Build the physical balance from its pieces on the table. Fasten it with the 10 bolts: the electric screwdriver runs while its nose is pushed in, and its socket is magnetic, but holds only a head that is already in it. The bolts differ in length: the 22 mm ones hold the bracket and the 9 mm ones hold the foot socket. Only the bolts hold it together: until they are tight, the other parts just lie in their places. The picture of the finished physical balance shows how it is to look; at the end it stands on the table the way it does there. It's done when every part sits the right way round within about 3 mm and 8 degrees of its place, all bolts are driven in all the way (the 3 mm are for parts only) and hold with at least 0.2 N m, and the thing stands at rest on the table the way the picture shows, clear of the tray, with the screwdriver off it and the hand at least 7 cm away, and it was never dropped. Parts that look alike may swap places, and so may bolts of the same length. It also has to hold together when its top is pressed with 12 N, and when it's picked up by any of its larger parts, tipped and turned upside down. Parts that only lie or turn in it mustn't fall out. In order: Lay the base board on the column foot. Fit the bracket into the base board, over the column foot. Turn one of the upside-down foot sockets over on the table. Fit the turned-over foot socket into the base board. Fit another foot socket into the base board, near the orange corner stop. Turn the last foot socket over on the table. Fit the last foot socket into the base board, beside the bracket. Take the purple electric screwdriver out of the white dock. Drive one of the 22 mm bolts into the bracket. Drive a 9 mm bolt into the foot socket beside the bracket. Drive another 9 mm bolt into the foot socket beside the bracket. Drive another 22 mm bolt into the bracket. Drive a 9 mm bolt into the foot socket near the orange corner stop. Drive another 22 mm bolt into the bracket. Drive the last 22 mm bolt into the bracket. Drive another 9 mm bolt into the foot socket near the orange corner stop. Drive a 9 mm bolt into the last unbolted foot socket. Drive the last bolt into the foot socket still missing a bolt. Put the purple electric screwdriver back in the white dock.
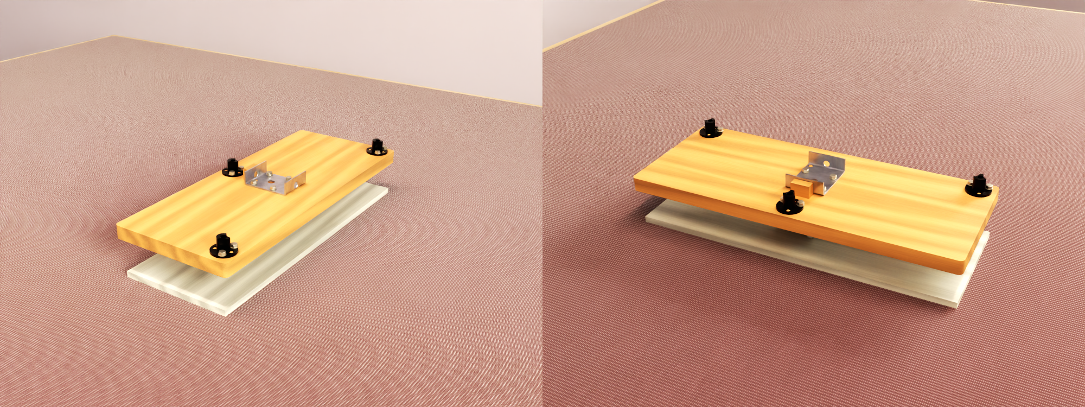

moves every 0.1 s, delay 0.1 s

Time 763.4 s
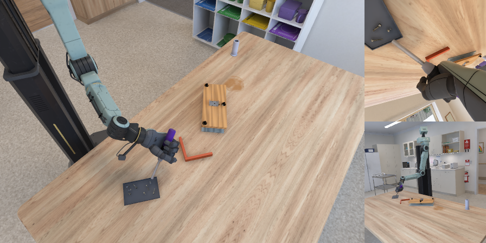C551 R495697361583508444537567565000t544575623i527549578m508548578r487545571e393654446

R484494478512509489500m499508494
R484495479512509489500
R483495479511508489500
R481495478511508489500
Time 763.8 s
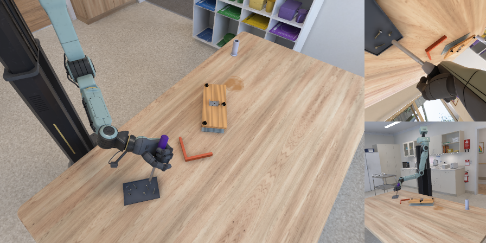C551 R488695351576506435555546569000t544575623i527549578m507548577r487545570e392653443

R479496478511508488500
R479496479511508488500
R483497483509507490500
R492498492
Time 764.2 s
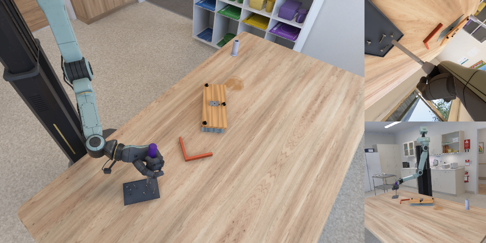C551 R479693340569504427570523568000t544575623i527549578m507548577r487545570e391652438

R498500499502501499500
hold
Rr499503497
hold
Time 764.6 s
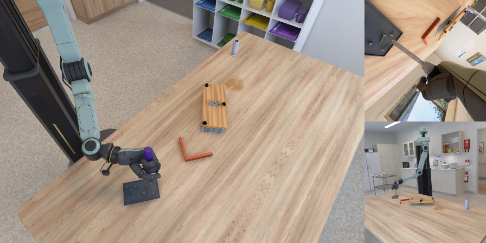C551 R478693339567504426572519567000t544575623i527549578m507548577r486545571e391652438

R499499500
R492500493504502496500
R483501484509505491500m500508495
R484505485508505491500i501507493
R491509491504503495500
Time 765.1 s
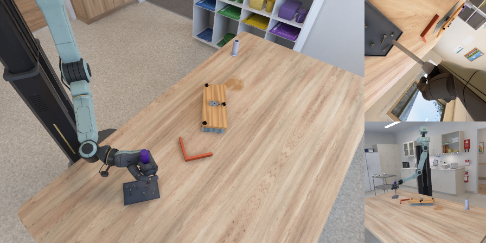C551 R473693335564504423576508564000t544575623i527549578m507548578r486545571e390651434

R497508497
R499502500501501500500
R500500501
Rr500504497
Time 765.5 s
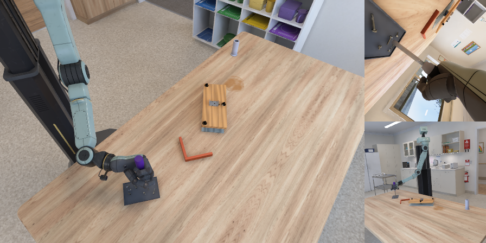C551 R471696333563504422578504563000t544575623i527549578m507548578r486545571e390650433

hold
hold
hold
hold
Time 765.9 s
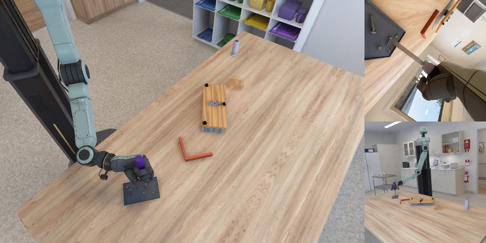C551 R472696333563504422578504563000t544575623i527549578m507548578r487545571e391650433

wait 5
Rr500503496
hold
hold
hold
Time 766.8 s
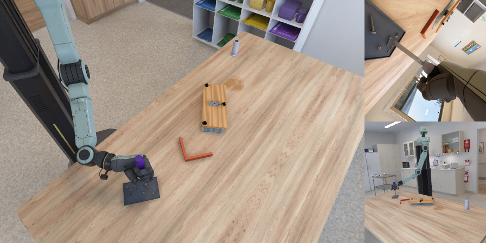C551 R472696333563504422578504563000t544575623i527549578m507548578r486545571e391650433

hold
hold
hold
hold
hold
hold
Rr500504497
hold
hold
hold
hold
hold
Rr499503497
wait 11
R499500501501499501500r500503497
R498501503i500507493
R498502503501499501500
R498503501
R499503499
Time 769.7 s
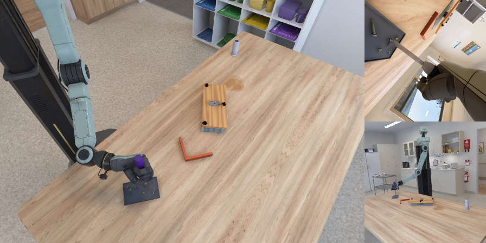C551 R471697334564505423577504564000t544575623i527549578m507548578r487545571e390650433

R501505499500500500500
R497505499500504500500m500508494
R490504501500511501500
R485503502500516501500
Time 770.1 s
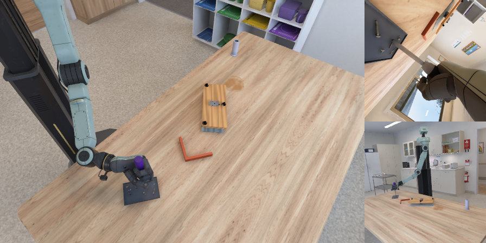C551 R470698333560505420580504560000t544575623i527549578m507548578r487545571e390651436

R482502500500518500500
R482499496499519499500i501507493
R482499493499519500500
R482499492500519500500
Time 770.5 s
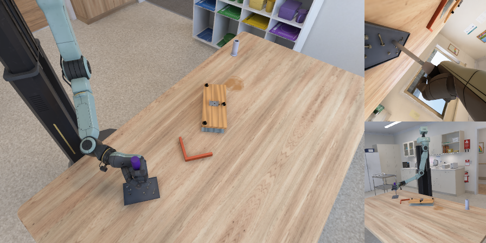C551 R461699331537505407593504537000t544575623i527549578m507548577r487545571e387655448

R482499492500519500500
R485498495500515500500
R493497499
R499494501500500500500
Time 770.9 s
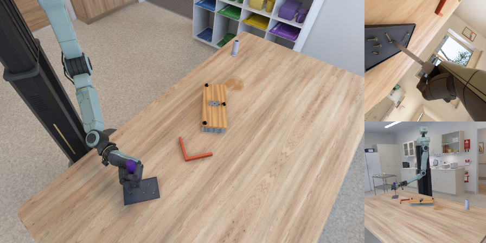C551 R454698328514505401599505515000t544575623i527549578m507548577r487545571e386656453

R502495502501495500500i501507492
R505496501501490500500
R507498500500485500500
R508500500501482500500
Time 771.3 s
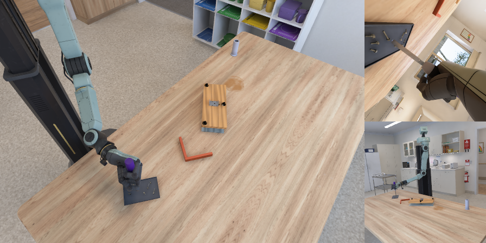C551 R456696329525504403597505525000t544575623i527549578m507548577r487545571e386655450

R508500501501481500500
R508500502501481500500
R508500502501481500500
R509499502501481500500
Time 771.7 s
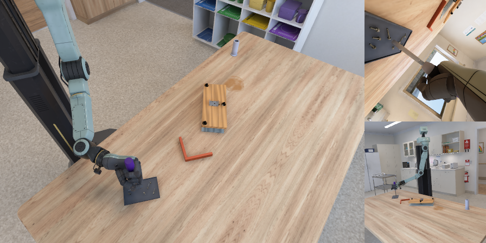C551 R460697330551504414586505551000t544575623i527549578m507548577r487545571e387652438

R509500503501481501500
R507500502501485501500
R504501501502492500500m500508495
R502503500i501507493
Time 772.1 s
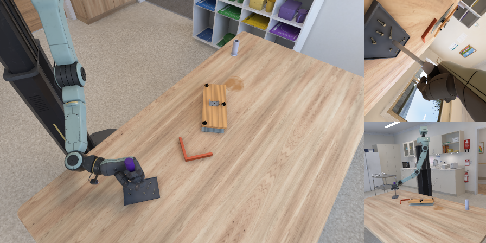C551 R464697332570504428572504570000t544575623i527549578m507548577r487545571e388647425

R501504500r500503497
R497503496500504501500
R490502490500511501500
R485501487501516501500
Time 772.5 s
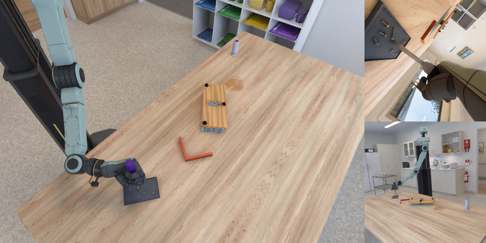C551 R463699330567504426574505567000t544575623i527549578m507548578r487545571e388648426

R484499487501518501500
R483498488500519500500
R482499489500519500500
R482500489500518500500
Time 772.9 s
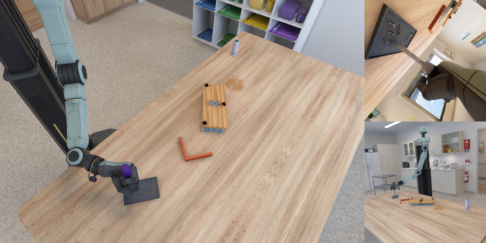C551 R455699324545505411589505545000t544575623i527549578m507548578r487545571e387652437

R483499489500518500500
R483499490501517500500
R483500491501515500500
R487499493500511500500
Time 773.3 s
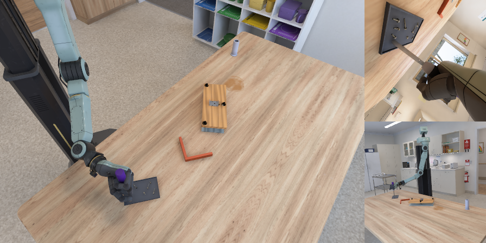C551 R447699318522505402597505522000t544575623i527549578m507548578r487545571e386654443

R493496498500506500500
R499494502500501501500
R504494505498497502500
R508494508495492503500
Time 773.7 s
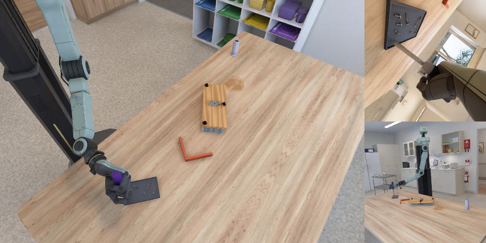C551 R445697318515504401599506516000t544575623i527549578m507548578r487545571e386654445

R512495511493488505500
R515496512492486507500
R516498513492486508500
R516499514493486509500
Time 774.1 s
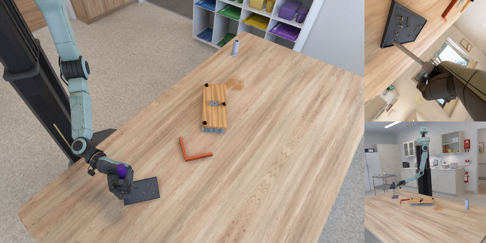C551 R451695323533494406593517531000t544575623i527549578m507548578r487545571e386654444

R515500515494485509500
R515500515494485509500
R515502515494486510500
R515504515494486511500
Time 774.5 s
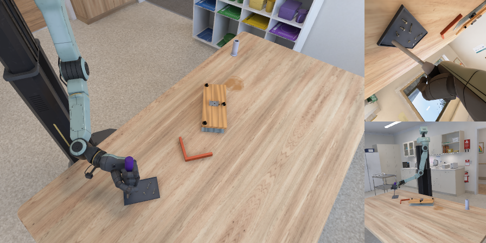C551 R458695330553490416581533547000t544575623i527549578m507548578r487545571e386653442

R514505516494486512500
R514506516495486512500
R514507515495487512500
R513509515495487513500
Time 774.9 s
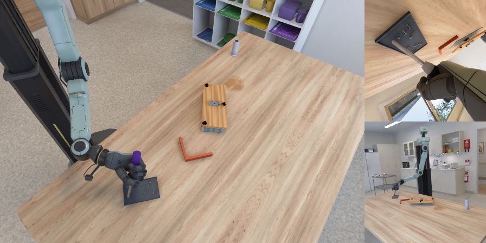C551 R466698338571493430563552558000t544575623i527549578m507548578r487545571e387653440

R512510515496488514500
R511510514497488514500
R510511514497488514500
R510513514496489515500
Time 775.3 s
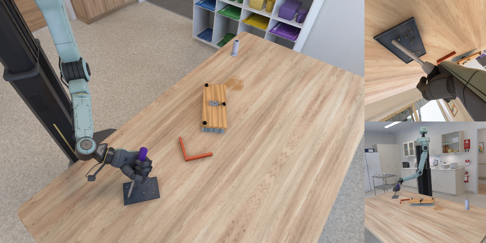C551 R471703345583503444540567563000t544575623i527549578m507548578r487545571e390652439

R509514513496490515500
R509515513497490516500m499508495
R507516511498490516500r499503497
R507516510498491516500
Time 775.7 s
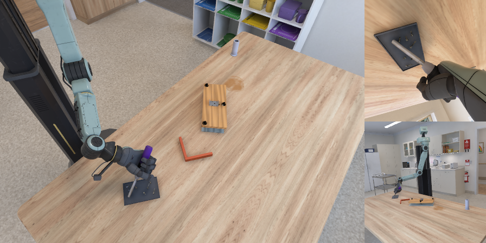C551 R475711352588519457513577562000t544575623i527549578m507548578r487545571e393651437

R507516511498491517500
R505517511498492518500i500507493
R503519509498493518500m500508495
R502514506498494514500
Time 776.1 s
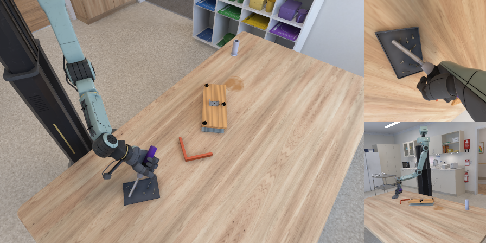C551 R478720357586539468486580559000t544575623i527549578m506548578r486545571e398650435

R501506503r500503497
hold
hold
R500498500500500502500
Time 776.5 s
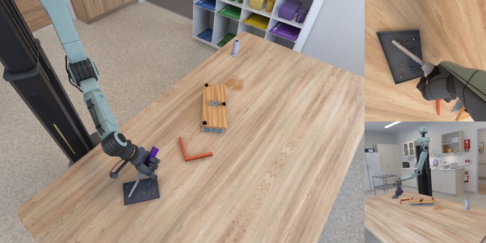C551 R478723358584546470477579557000t544575623i527549578m507548578r486545571e399649434

Ri501507493
hold
Rm501508495r500503497
hold
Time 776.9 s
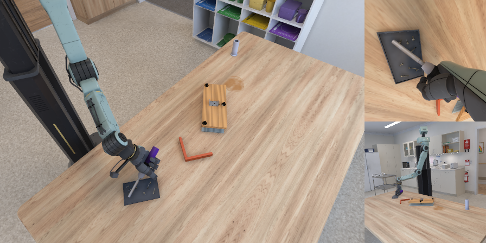C551 R478723358583547470476579557000t544575623i527549578m507548578r487545571e399649434

hold
hold
hold
hold
hold
Ri501507493m499508494
hold
hold
hold
Rm500508495
hold
hold
hold
hold
Rr500502497
hold
hold
hold
hold
hold
hold
Rr500502498
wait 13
R500493499501501499500
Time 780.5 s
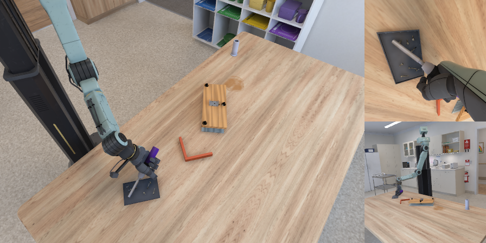C551 R478723358583547470476579557000t544575623i527549578m507548577r487545571e399649434

R500484497501503497500
R501481494501507495500
R503483491502510492500
R503484489503512490500
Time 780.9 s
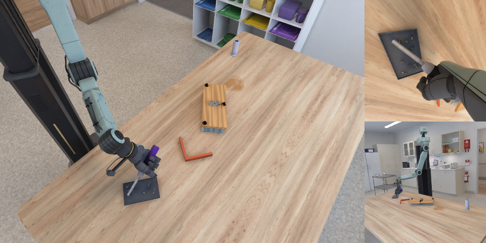C551 R479716355583541463488579560000t544575623i527549578m507548577r487545571e397650436

R502484487503513489500r499503497
R499485487502513489500
R496486488502513489500
R495487488502514488500i501507492
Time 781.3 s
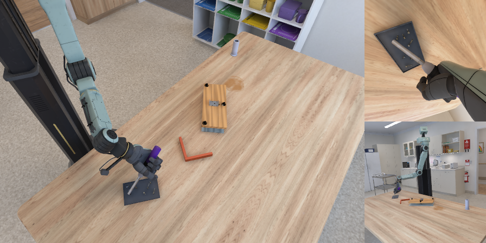C551 R479709349580529448514576563000t544575623i527549578m507548577r486545571e395652438

R495487487502514488500
R494487488503513489500
R493487487503513489500
R491488487502513489500
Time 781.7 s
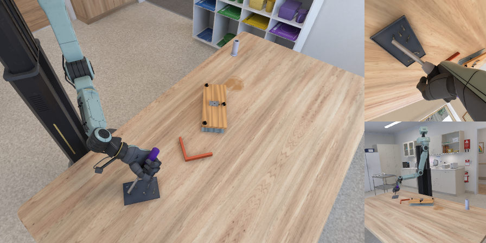C551 R476703342572517432540569561000t544575623i527549578m507548577r486545571e392653442

R490489489502513489500r500502497
R488489490502513489500
R487489490502514489500
R487491491503514489500
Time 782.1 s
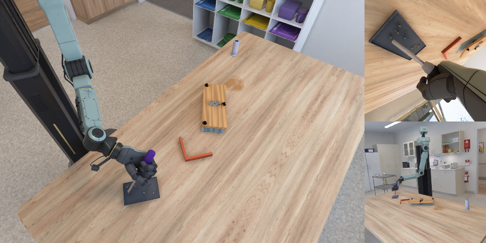C551 R470698336558509419563558552000t544575623i527549578m507548577r486545570e389654446

R486491491503513488500
R485491491502513488500
R484493491502513489500i500507493
R483493492502514489500r500503498
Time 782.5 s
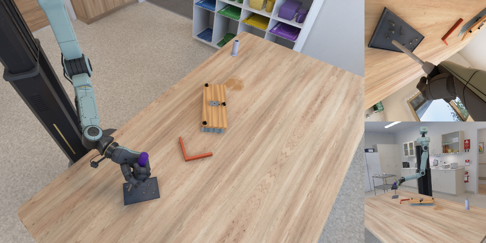C551 R463694331542503409581543539000t544575623i527549578m507548577r486545570e387655450

R481494494503514489500
R481495495503513489500m501508495
R481496496502513489500
R480497497502514489500
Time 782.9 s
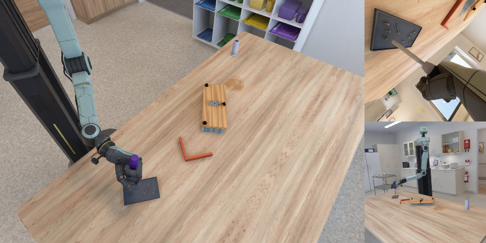C551 R454692328523502403594526523000t544575623i527549578m508548577r487545571e385656455

R479498498502514488500i501507493m500508495
R480499500502513489500
R482501500502512490500
R486505500502509492500r500502497
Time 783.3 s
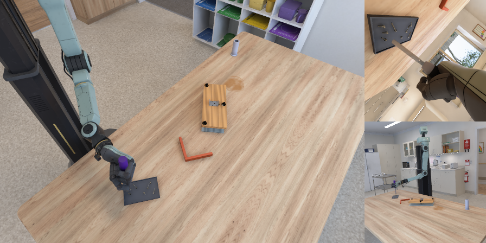C551 R444692327504502400600509504000t544575623i527549578m508548577r487545571e384657460

R492511500502505496500
R497511499501503498500m499508495
hold
hold
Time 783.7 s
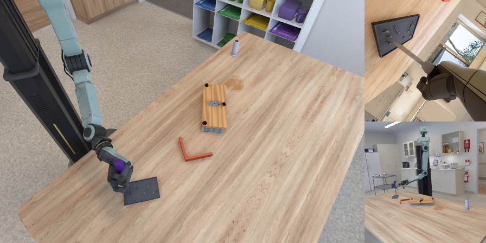C551 R442695327498504400600505498000t544575623i527549578m507548577r487545571e384656459

hold
R500500501
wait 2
Rr500502498
hold
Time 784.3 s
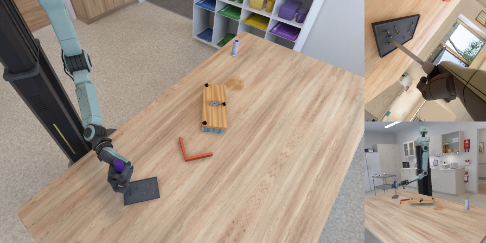C551 R442695327498503400600505498000t544575623i527549578m507548577r487545571e384656459

R500500501501500499500
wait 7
R501500500
hold
Rm500508495
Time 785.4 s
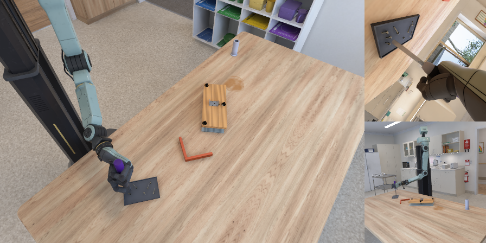C551 R442695327498504400600504498000t544575623i527549578m507548577r486545571e384656459

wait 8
Rr499502497
hold
hold
hold
hold
Rm500508494
hold
Rr500502497
hold
hold
Rm500508495
Rr500502498
hold
hold
hold
R499501501501503500500
R499504503502505500500
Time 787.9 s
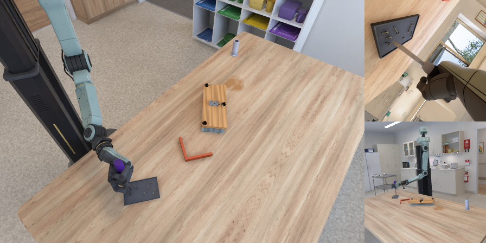C551 R442695327498504400600504498000t544575623i527549578m507548577r487545571e384657459

R500505504502504500500
R501504502r501502498
R500505500
R500505499
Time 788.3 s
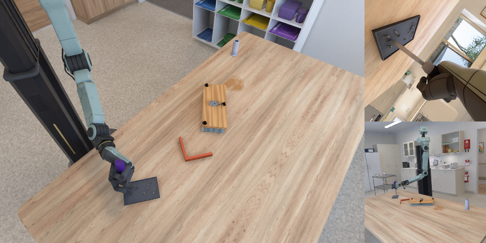C551 R441697328493505400600504493000t544575623i527549578m507548577r487545571e384657460

R504503497500497500500i501507493
R510503496500492500500
R513503495501489500500r499502498
R515503494500487500500
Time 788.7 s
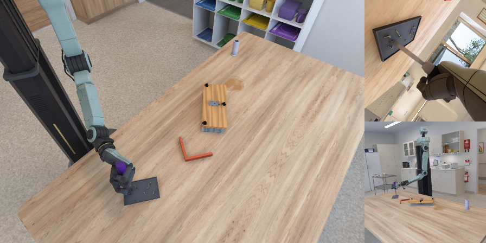C551 R444699326501505400600504501000t544575623i527549578m507548577r487545571e385656456

R515503492500485500500
R513502491500484500500
R510502491500484500500
R506502491499484499500
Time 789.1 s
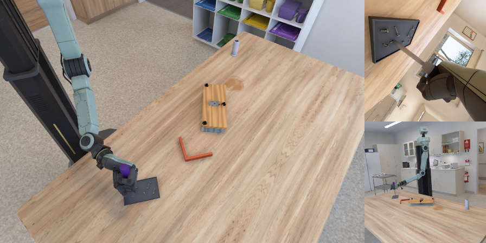C551 R452699323523506403597504523000t544575623i527549578m507548577r487545571e387654445

R502501490499484499500
R499501490499485500500m500508496r500502497
R497502491499486500500
R496502491499487500500
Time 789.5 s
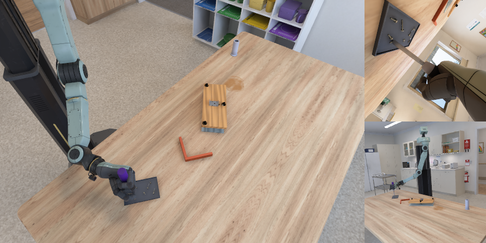C551 R453699320544506411589503545000t544576623i527549577m507548577r487545570e387649430

R495501491498489500500
R496499494498492500500
R497497497499494501500
R499496500
